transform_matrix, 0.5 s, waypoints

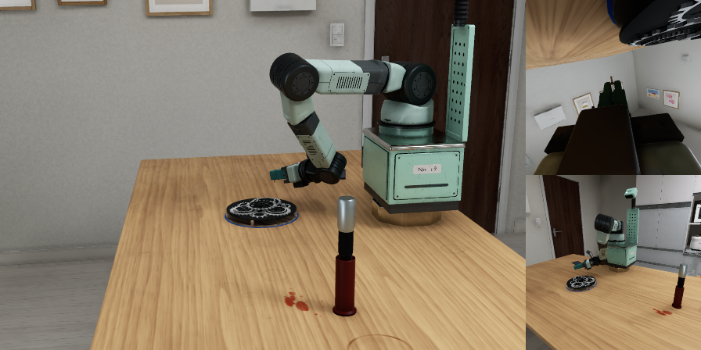R 352 -195 90, 61 -75 -26, 77 63 0, 6. Camera 613 1656 594, -11 -96 -26, -99 12 -2
matrix: -0.164 0.773 0.613 0.352 0.203 0.634 -0.746 -0.195 -0.965 0.002 -0.261 0.090; gripper: 0.006

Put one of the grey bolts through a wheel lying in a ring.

matrix: -0.162 0.636 0.754 0.366 0.133 0.772 -0.622 -0.086 -0.978 -0.001 -0.210 0.080; gripper: 0.000
